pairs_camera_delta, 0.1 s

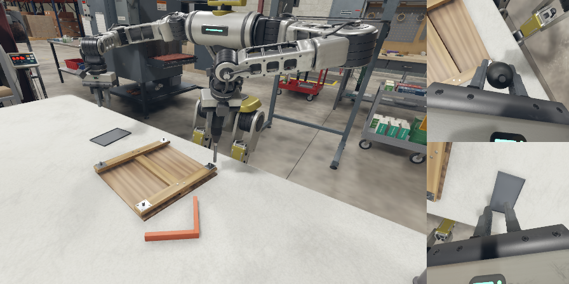R -434 -153 881, -4 87 48, -100 -3 -2, 24. L 10 -61 703, -11 60 80, 98 -5 17, 36. Base. Camera 481, 4 -87 -48

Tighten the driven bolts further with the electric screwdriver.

R: position x=+0 y=+0 z=+0 | L: position x=-4 y=+8 z=+0 rotation rx=+0.7 ry=+0.1 rz=-0.1 grip=-11 | base forward=+0 left=+0 turn_left=+0.0
